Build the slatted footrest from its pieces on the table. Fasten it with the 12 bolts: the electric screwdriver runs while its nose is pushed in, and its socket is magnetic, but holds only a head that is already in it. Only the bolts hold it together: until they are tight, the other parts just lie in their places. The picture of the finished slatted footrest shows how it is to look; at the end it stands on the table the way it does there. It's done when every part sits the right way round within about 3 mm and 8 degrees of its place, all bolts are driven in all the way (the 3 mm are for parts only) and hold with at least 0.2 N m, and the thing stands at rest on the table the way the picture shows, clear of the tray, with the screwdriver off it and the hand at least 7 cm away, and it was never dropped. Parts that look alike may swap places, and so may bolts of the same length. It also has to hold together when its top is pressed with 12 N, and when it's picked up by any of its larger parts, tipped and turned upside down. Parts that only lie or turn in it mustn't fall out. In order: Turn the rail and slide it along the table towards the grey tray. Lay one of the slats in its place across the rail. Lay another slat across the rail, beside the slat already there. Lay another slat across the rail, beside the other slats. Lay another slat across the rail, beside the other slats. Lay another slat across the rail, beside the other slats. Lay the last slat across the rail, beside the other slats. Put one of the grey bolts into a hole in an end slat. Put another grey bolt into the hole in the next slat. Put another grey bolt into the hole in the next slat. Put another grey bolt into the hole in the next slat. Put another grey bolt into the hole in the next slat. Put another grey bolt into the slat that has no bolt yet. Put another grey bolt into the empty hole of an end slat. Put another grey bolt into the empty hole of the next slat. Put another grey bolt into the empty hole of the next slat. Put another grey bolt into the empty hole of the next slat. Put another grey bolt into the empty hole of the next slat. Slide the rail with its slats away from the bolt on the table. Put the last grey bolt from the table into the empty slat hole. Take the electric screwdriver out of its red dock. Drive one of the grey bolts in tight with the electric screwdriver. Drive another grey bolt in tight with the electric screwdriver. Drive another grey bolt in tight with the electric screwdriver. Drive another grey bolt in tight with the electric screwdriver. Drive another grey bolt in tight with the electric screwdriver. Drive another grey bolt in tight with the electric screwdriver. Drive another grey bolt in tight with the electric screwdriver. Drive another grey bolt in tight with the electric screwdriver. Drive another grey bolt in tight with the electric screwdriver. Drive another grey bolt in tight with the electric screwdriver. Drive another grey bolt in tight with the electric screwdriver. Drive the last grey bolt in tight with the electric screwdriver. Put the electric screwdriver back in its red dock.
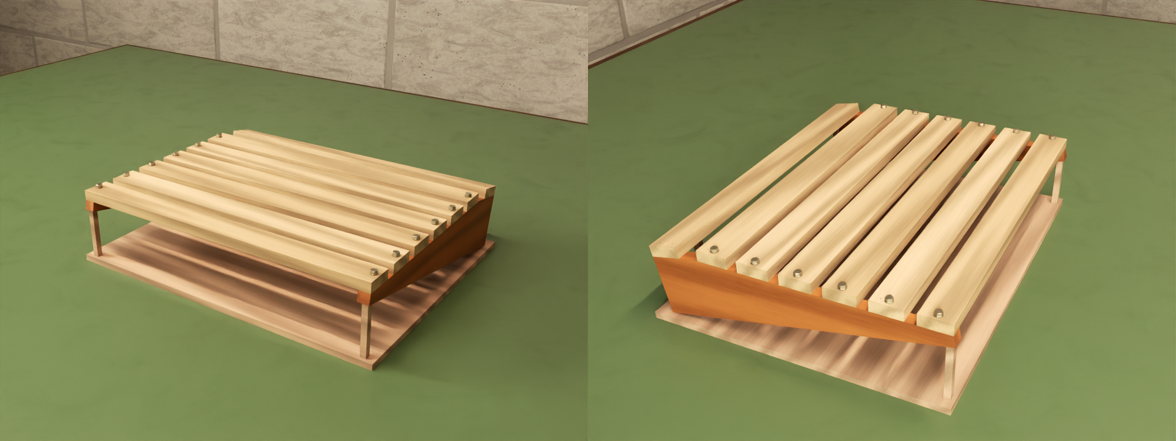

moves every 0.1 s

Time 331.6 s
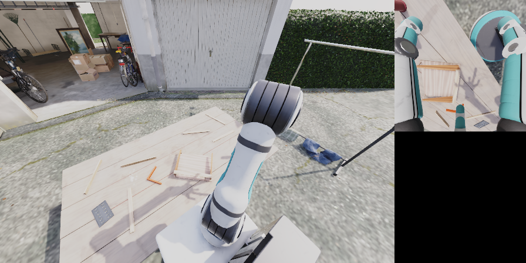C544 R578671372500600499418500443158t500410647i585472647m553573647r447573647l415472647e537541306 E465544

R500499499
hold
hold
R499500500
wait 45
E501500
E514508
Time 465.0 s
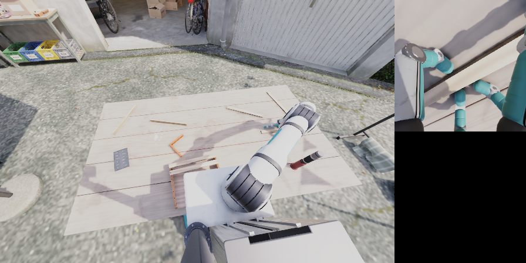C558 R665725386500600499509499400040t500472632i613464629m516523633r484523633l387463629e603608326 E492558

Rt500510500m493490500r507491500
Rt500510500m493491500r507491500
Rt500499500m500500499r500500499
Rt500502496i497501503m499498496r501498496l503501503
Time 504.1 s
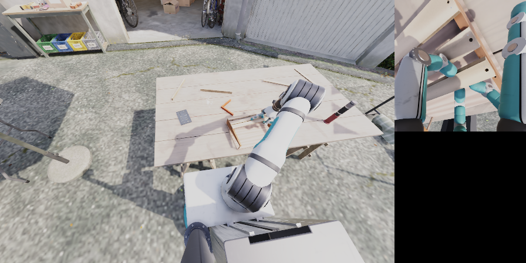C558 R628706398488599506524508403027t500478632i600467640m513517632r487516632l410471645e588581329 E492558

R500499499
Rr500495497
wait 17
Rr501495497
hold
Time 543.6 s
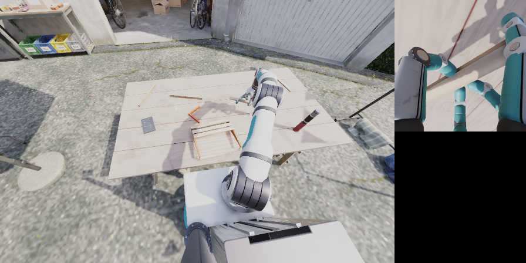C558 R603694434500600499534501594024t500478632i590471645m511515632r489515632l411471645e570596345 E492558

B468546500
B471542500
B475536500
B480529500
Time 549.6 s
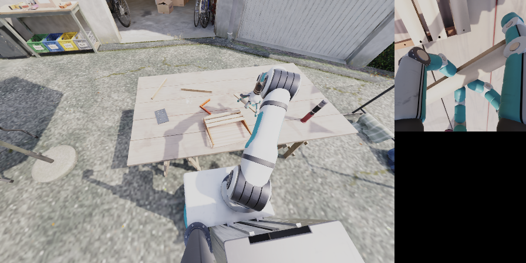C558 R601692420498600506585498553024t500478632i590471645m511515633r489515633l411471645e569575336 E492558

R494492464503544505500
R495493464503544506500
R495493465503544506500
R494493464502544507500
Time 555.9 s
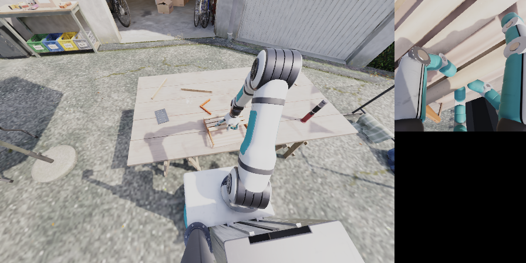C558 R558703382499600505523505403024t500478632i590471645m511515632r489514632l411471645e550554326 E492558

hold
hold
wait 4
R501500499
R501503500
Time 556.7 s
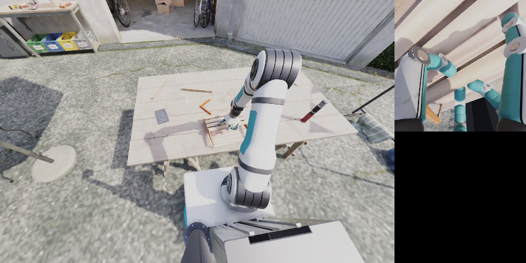C558 R558704382499600505523505403024t500478632i590471645m511515632r489514632l411471645e550555326 E492558

R502505500
R501504500
R501502500500500500500t500506497m500496499r500495498
Rt500501500m500499500r500499500
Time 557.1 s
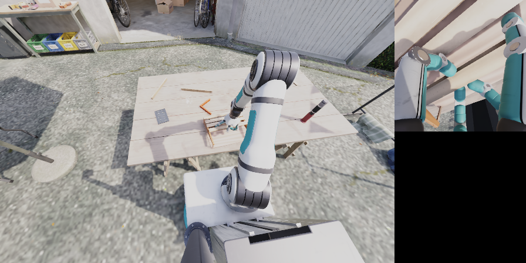C558 R559706383499600505524505403024t500477632i590471645m511515633r489515632l411471645e551556327 E492558

Rt500499500m501500500r500501500
Rm501500499
Rt500500498m501501499r499501499
Rt500499499
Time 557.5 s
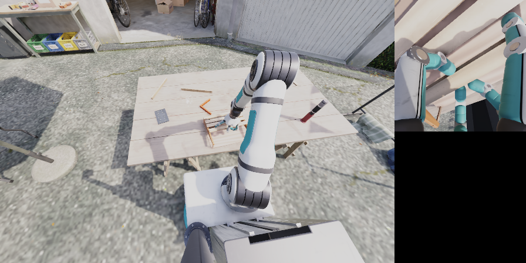C558 R559706383499600505523505403027t500475633i590471645m512516633r489516633l411471645e551556328 E492558

Rt500496499m503504500r496503500
hold
Rm502502500r498502500
Rt500501500i510497494m502502500r498503500l489497494
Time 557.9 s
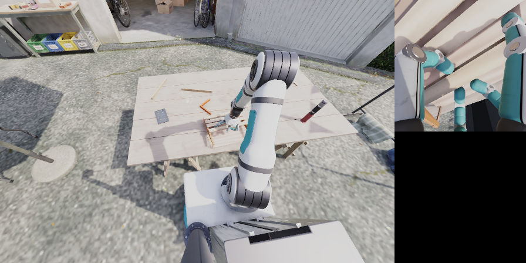C558 R559706383499600505523505403035t500472632i590471645m514519632r485519633l411471645e551556328 E492558

Ri513496492r499502500l484495491
Rt500502500i513496492
R500499499t500499500i512496492m502503500r498503500l488496491
R500498499t500498500i510497493l491497492
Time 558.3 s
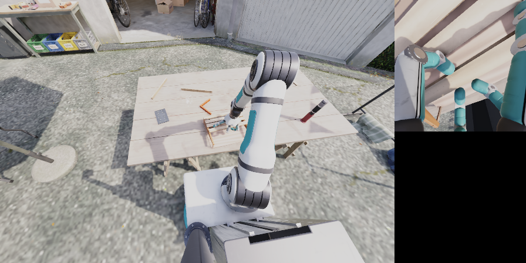C558 R559706383499600505523505403037t500473632i604466636m516521632r484521633l395466636e551556328 E492558

R500493499i508497493r499503500l493497494
R500486499t500497500i505498496m502503500r498503500l495498496
R502482500
R506485503499500500500i503499497m501502500
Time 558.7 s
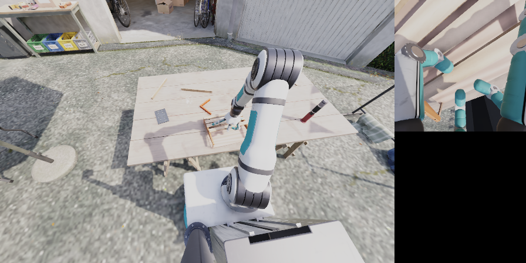C558 R559702383499600505523505403043t500470632i611464631m518524632r482524633l387463629e550553325 E492558

R511487508
R518485514499500500500i501500499
R525480518498500500500
R529477522498500499500
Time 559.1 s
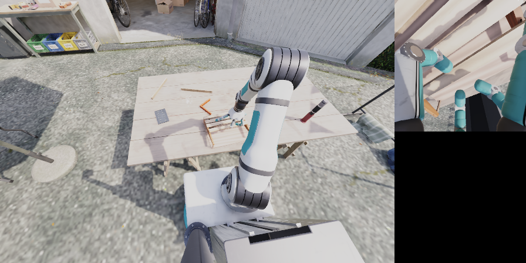C558 R566695388499600503524503403046t500469632i613463629m518525632r482525633l387463629e553553324 E492558

R530476523498500499500
R528477522498500499500
R524481519
R517486514499500500500
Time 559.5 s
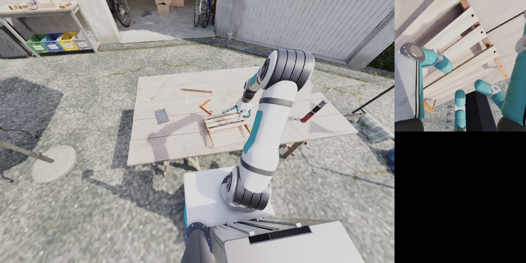C558 R578686397500600500524500403046t500469632i613463629m518525632r482525633l387463629e557554324 E492558

R510491507
R504495503
hold
hold
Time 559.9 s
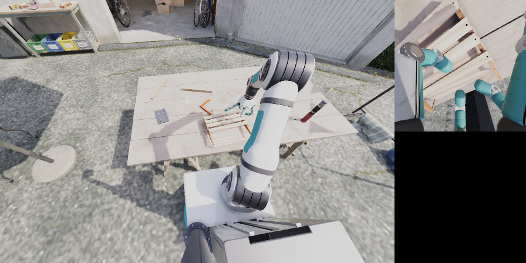C558 R580684400500600500524500403046t500469632i613463629m518525632r482525633l387463629e558555325 E492558

hold
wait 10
R500500498m499499500r501499500
R501505495t500499501m499500500r501500500
R503511492499500502500t500502500i498501502m498498499r502498499l501501501
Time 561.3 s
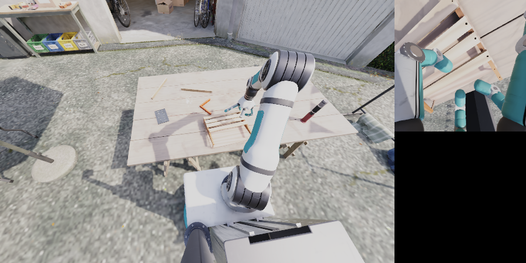C558 R580685399500600499524499403045t500469633i613463629m518525632r482525632l387463629e558555325 E492558

R506520487499500504500t500504498i494502505m497496498r503496498l504502504
R508527483499500505500t500505498l507502506
R508531481499500505500t500503497i494502505r502497498l506502505
R508530484499500504500t500499502i504499496m501502502r499502502l497499497
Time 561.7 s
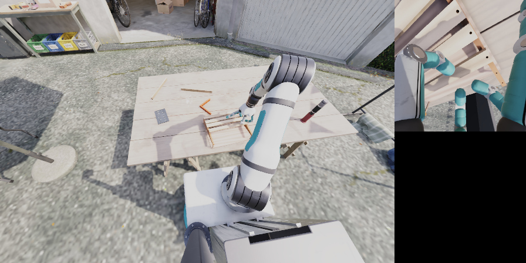C558 R583697392493600497524499403036t500474630i607465634m515521631r485521630l394465635e563559327 E492558

R506526488499499503500i506498495
R503520493500499502500
R501513496500500501500
R500507498t500499500m501500500
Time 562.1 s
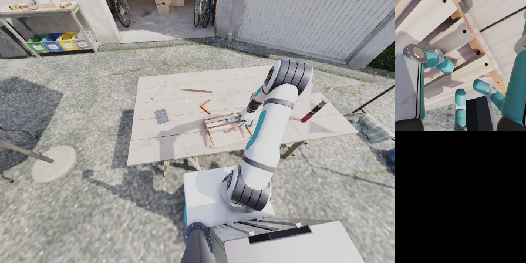C558 R584705389490599497524499403041t500472633i613463629m516523633r483523633l388464630e566564330 E492558

hold
hold
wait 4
R500501499
R500503499t500502500m499499500r501498500
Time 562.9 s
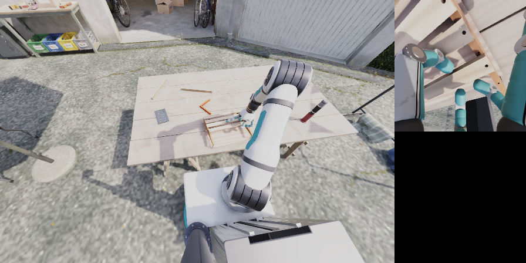C558 R584705390490599497524499403042t500471633i613463629m517523633r483523633l388464630e566565331 E492558

Rt500506500m497496500r503495500
Rt500509500m495493500r505493500
R500499499t500510500m493491500r506491500
Rt500511500m493491500r507491500
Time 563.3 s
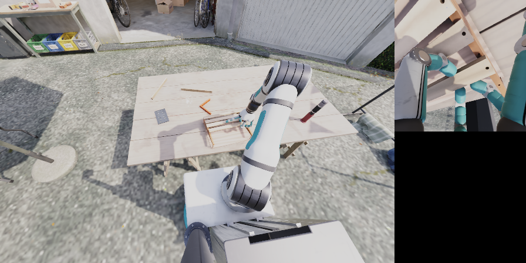C558 R584706390490599497524499403028t500479633i613463629m513518633r487518634l388464630e567565331 E492558

Rt500500498i499500501m500500498r500499498
Rt500501496i496501503m500498496r500497495l504501503
Rt500503494i494502505m500497495r501496494l506502505
Ri494502505r501496497l506502505
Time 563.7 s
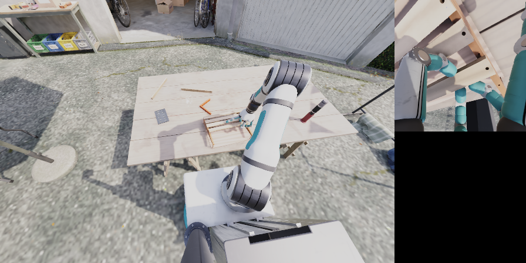C558 R584706390490599497524499403026t500478632i609464632m512517632r488517632l391465632e567565331 E492558

Rt500506497i494502505m499496499r501496498l506502505
Ri494502505l506502505
Ri494502505m500496499r501495498l506502504
Ri494502504l506502504
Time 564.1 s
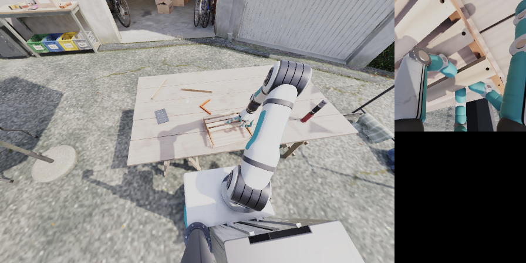C558 R584706390490599497524499403026t500479632i603466637m512517632r488517632l398467638e567565331 E492558

R500499499504500501500i494502504l506502504
R500498498507500502500i494502504l507502504
R500498499508499502500i494502504l507502504
R500498501507499502500l506502503
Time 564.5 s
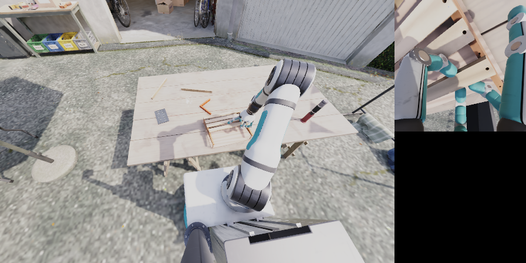C558 R584706390488599504525507403026t500479632i596469642m512517632r489517632l406469643e567563329 E492558

R499499503505499501500i498501501l505502503
R499499505r500495497
R498499505
R498500504i499500500
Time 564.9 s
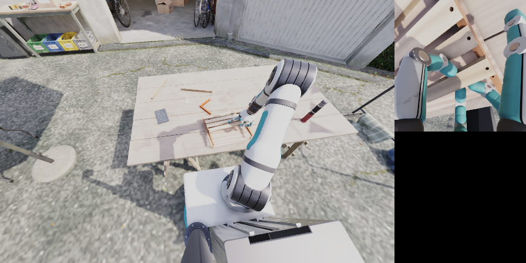C558 R584706392487599509526512404026t500479632i594470643m512517632r489517632l410471645e567563329 E492558

R498500502499501500500i498501501m501496499
R498499500498502500500i498501501
R499499499498501500500i497501501
R501499499498500499500
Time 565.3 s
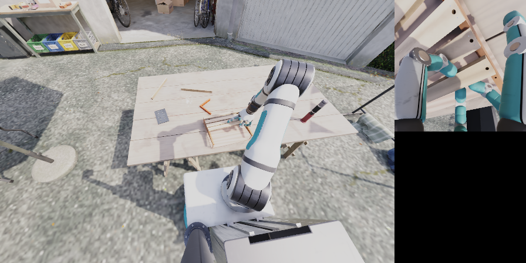C558 R583706393487599507524509403026t500479632i591471644m512517632r489517632l410471645e567564330 E492558

hold
R500499500i499500500r499494498
R499499499l501500500
hold
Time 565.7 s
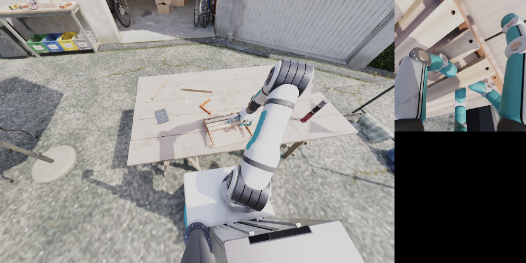C558 R583706393488599505524508403026t500479632i589471645m512517632r488516633l410471645e567564330 E492558

hold
hold
hold
hold
Rm501496498
hold
hold
Rm502496499
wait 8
R501498500
R499498499500501500500m502496499
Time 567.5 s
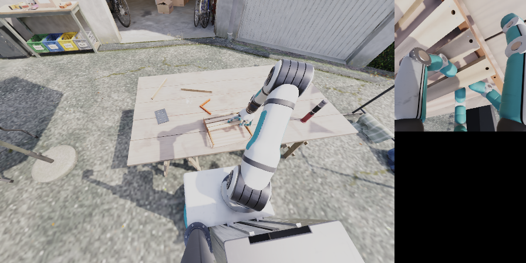C558 R583706393488599505524508403026t500478632i589471645m512516632r488516633l410471645e567564330 E492558

R498498498
R499499499t500506496r499494497
R501499500
hold
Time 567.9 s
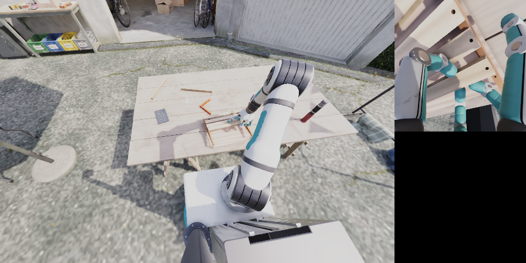C558 R583706393488599505524508403026t500478632i589471645m513516632r488516633l410471645e567564330 E492558

R499499499
R499499499
R501499500
R501499499
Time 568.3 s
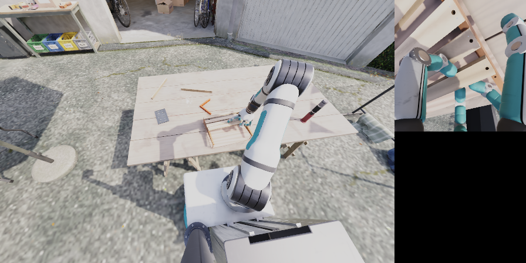C558 R583706393488599505524508403026t500478632i589471645m513516632r488516633l410471645e567564330 E492558

R499499498
R499499498500501500500
R501499500
R501499500
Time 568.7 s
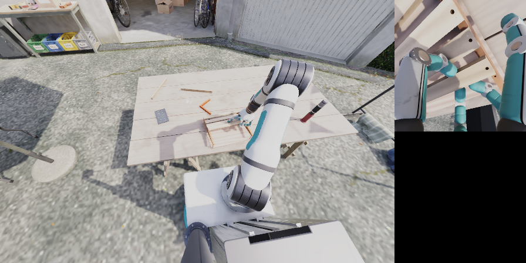C558 R583706393488599505523508403026t500478632i589471645m513516632r488516632l410471645e567564330 E492558

R499499499
hold
R501499499
R501499499
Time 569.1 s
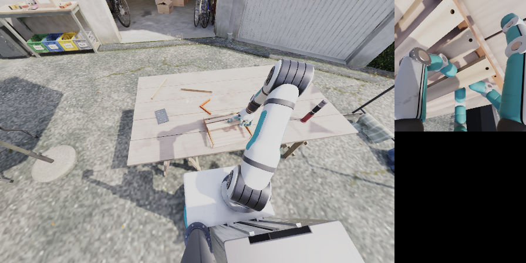C558 R583706392488599505523508403026t500478632i589471645m513516632r488516632l410471645e567564330 E492558

R499499499
hold
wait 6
Rm502497500
hold
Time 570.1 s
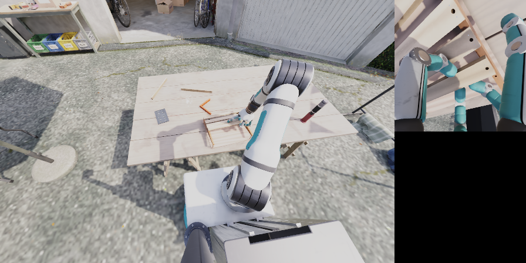C558 R583706392488599505523508403026t500478632i589471645m513517632r488516633l410471645e567564330 E492558

hold
Rm502496499
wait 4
Rm501496499
hold
hold
R501499499r499495498
R502498499
hold
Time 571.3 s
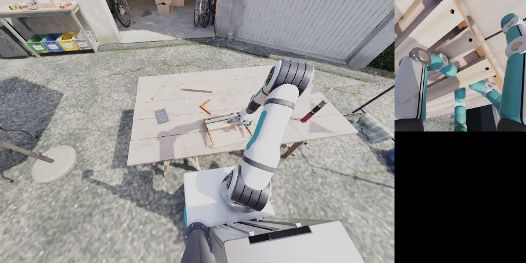C558 R583706392488599505523508403026t500478632i589471645m513517633r488516633l410471645e567564330 E492558

R498498499
R498499499
R501499500
hold
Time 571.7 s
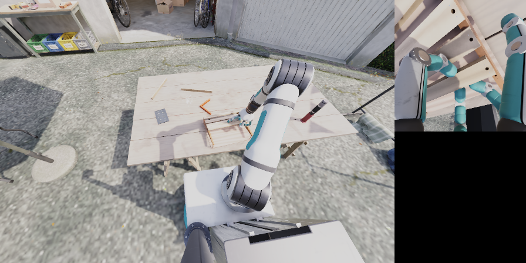C558 R583706393489599505523508403026t500478632i589471645m513517633r488516633l410471645e567564330 E492558

R499499499
hold
R500499499500499500500
hold
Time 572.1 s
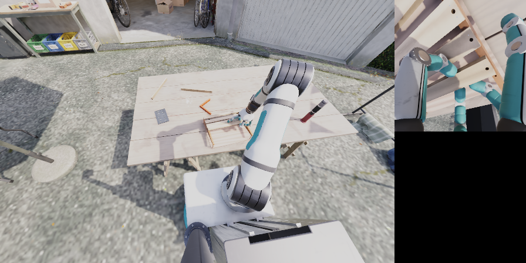C558 R583706392489599505523508403026t500478632i589471645m513517633r488516633l410471645e567564330 E492558

R499500499
R499500499
R501499499
hold
